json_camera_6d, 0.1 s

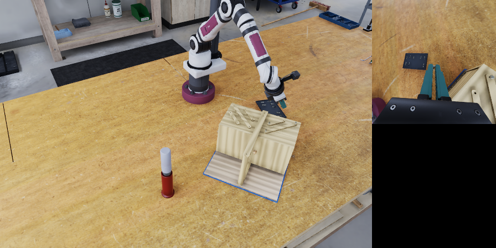R 395 -81 1158, 47 35 81, 22 84 -50, 6. Camera 880, 1 -74 -67
{"arm": {"position": [0.395, -0.081, 1.158], "rotation": [0.852, -0.415, -0.318, 0.223, 0.838, -0.498], "gripper": 0.006}}

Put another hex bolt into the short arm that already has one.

{"arm": {"position": [0.385, -0.071, 1.120], "rotation": [0.715, -0.528, -0.459, 0.231, 0.798, -0.557], "gripper": 0.000}}
